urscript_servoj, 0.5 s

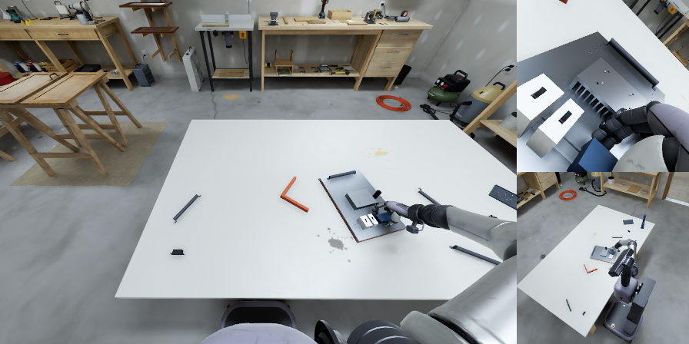R joints 115 67 5 65 16 -38 -87, 439 -479 793, -6 17 -98, 97 25 -1, 40, tips 12 12 105, 20 66 105, 6 65 105, -9 34 55. Torso joints 769. Base. Head 0 50. Camera 128 -3 1438, 65 0 -76, 0 -100 0
servoj([2.0124, 1.1733, 0.0849, 1.1416, 0.2776, -0.6592, -1.5269])
rq_move(127)
set_thumb([0.012, 0.012, 0.105])
set_index([0.020, 0.066, 0.105])
set_middle([0.006, 0.065, 0.105])
set_ring([-0.009, 0.034, 0.055])
set_torso([0.769])
set_base([0.000, 0.000, 0.0000])
set_head([-0.0011, 0.8655])

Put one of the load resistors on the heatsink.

servoj([2.1172, 1.1744, 0.0093, 1.1774, 0.2438, -0.6588, -1.4938])
set_thumb([0.012, 0.013, 0.105])
set_middle([0.005, 0.065, 0.105])
